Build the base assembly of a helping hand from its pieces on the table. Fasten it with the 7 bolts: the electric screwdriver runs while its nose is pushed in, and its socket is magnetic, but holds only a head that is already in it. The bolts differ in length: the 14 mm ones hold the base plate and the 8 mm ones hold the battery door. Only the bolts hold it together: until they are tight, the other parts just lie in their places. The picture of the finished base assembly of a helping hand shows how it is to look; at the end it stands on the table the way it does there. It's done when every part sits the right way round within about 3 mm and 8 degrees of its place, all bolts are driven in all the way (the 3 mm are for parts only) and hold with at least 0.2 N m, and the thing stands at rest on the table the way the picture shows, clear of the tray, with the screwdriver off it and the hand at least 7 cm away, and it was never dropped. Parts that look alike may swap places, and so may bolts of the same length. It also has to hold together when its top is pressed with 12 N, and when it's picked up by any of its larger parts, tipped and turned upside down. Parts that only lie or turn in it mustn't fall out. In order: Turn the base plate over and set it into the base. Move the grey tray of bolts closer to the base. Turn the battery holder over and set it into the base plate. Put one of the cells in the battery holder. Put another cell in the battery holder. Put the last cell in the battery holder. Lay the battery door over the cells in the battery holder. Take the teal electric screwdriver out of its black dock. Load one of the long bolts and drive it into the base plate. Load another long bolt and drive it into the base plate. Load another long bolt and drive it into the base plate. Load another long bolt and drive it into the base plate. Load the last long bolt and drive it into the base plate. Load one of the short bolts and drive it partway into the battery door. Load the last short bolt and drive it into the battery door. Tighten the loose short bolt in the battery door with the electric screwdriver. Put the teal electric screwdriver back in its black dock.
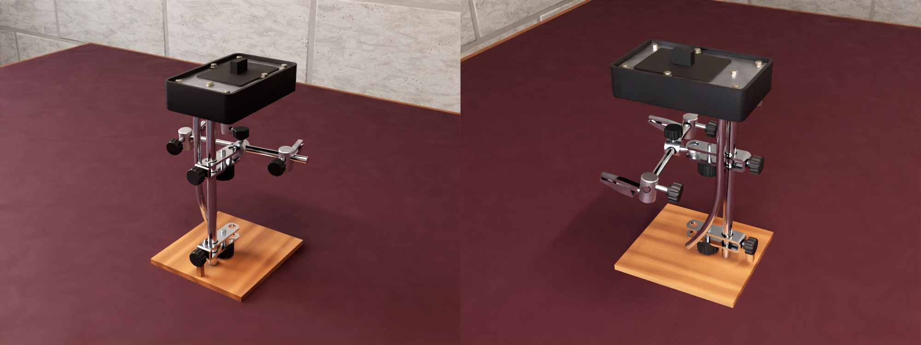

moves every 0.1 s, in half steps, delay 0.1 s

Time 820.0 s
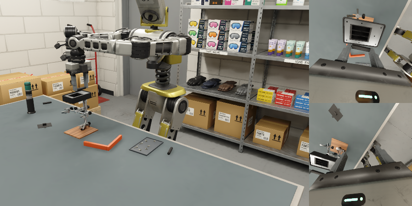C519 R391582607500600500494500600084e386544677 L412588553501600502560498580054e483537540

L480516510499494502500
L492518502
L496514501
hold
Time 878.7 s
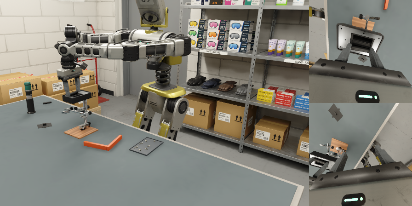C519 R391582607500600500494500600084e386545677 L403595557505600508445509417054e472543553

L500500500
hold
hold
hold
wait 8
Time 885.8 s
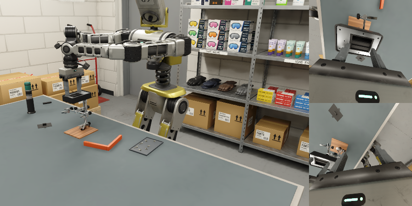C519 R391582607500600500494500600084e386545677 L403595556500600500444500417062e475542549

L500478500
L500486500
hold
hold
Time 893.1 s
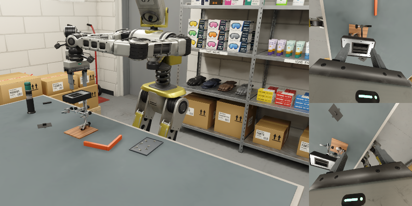C519 R391582607500600500494500600084e386545677 L413586551500600499434499425062e483539539

L568490461500526500500
L568490463499526498500
L568490463499526498500
L566490462499524498500
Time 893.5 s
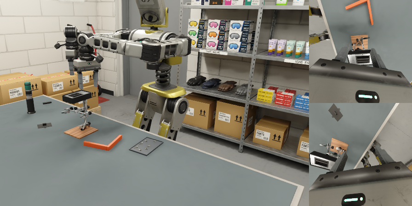C519 R391582607500600500494500600084e386545677 L427584543499600500421499439062e497539528

L559490466502522499500
L550492471502520499500
L536496479499514498500
L521498487499508498500
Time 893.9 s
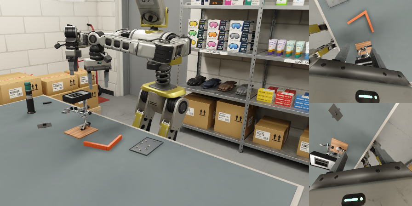C519 R391582607500600500494500600084e386545677 L440582536499600500412500453062e510538522

L509498495
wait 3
L500500500
B500500501
R501500496 L503500497 B500500507
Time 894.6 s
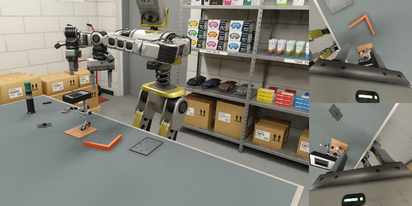C519 R391582607500600500494500600084e386545677 L443581534500600500410500456062e512538521

R504500486500496500500 L512500492500496500500 B500500517
R509500473500492500500 L527500484500494500500 B500500530
R513500463500492500500 L536500480500492500500 B500500541
R517500459500490500500 L540500480500490500500 B500500551
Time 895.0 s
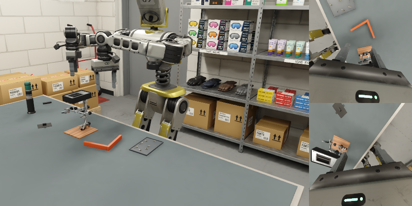C519 R393582599500600500487500599084e384545668 L450581530500600500413500450062e521538521

R518500461500490500500 L539500484500490500500 B500500560
R519500466500490500500 L536500488500490500500 B500500568
R519500472500492500500 L533500492500492500500 B500500573
R517500479500494500500 L528500494500494500500 B500500577
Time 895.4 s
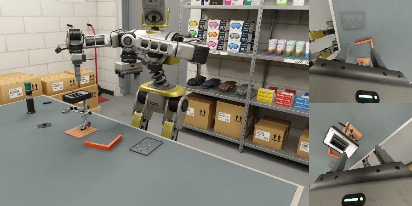C519 R407582572500600500463500593084e383545638 L479581519500600500428500430062e550539525

R514500486498496502500 L520500496500496500500 B500500579
R508500490 L514500499500496500500 B500500579
R504498496500498500500 B500500577
R498500502 L498500502500500500500 B500500573
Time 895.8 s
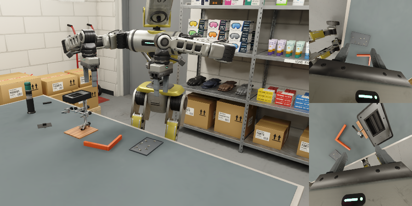C519 R429582548500600499440500580084e390545606 L512581516500600500449500414062e580539539

R493500505500502500500 L490500500500502500500 B500500568
R487500509498504499500 L484500498500504500500 B500500561
R479500512500506500500 L477500494500506500500 B500500552
R473500515500508500500 L468498494500508500500 B500500541
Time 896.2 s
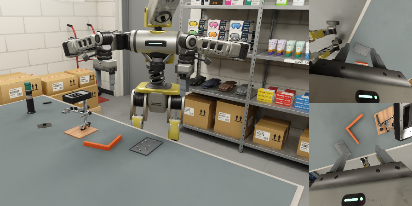C519 R448582535500600499426500567084e398545584 L536581520500600500467500406062e598539555

R468500519500508500500 L462498492501508498500 B500500530
R462500520500510500500 L460500490501510498500 B500500519
R461500521500510500500 L457500488500510500500 B499500508
R463500520500510500500 L458500490500510500500 B492500501
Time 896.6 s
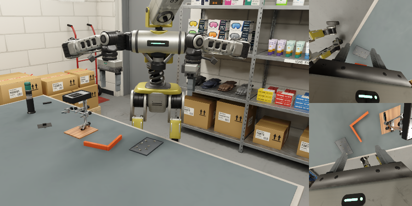C519 R452581533500600499423500564084e399545578 L541581521500600500470500405062e599539560

R469500516501508498500 L465500494500508500500 B479500499
R482498513 L479498498 B465500500
R493496510500502500500 L490496502497502501500 B453500500
B445500500
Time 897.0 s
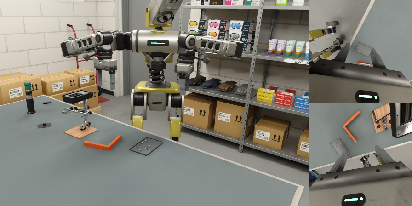C519 R446582543501600500427500568084e395545591 L534582527500600501465501406062e593539565

B439500500
B437500500
B438500500
B443500500
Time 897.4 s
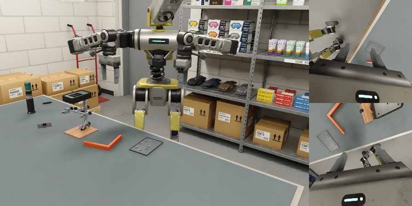C519 R447581569500600500427500569084e396545616 L535581552500600500465500406062e595539590

B451500500
B462500500
B475500500
R499502497500500500500 B489500499
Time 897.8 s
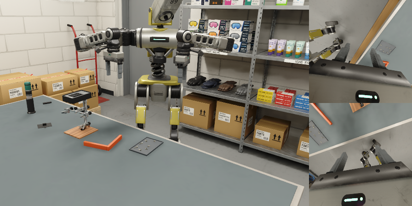C519 R449581591500600500427500569084e397545638 L536581574500600499465499406062e596539612

R496502498 L497502496 B498500494
R489502504500504500500 L488502494502504501500 B501500484
R478502513500506500500 L471500495500508500500 B500500470
R466500524500510500500 L457498497500510500500 B500500457
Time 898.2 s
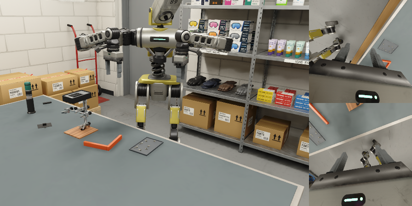C519 R446582595500600500429500571084e395545644 L533581575500600500462500407062e594539612

R461500528500512500500 L449500497500510500500 B500500446
R462502530500510500500 L452502496500510500500 B500500437
R468500529500510500500 L458500500500510500500 B499500430
R475498526500508500500 L465498504498508499500 B499500425
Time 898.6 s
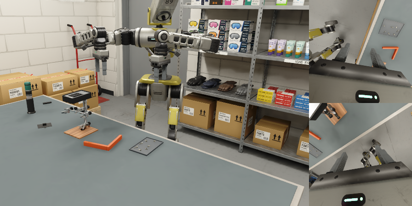C519 R424582612500600499447500585084e385545670 L505582573500600500442500418062e571538599

R485500519500506500500 L474500504498506500500 B499500423
R492500511 L486500501500504500500 B500500424
L498500500 B500500428
R504500494502498500500 L508500499500498500500 B500500435
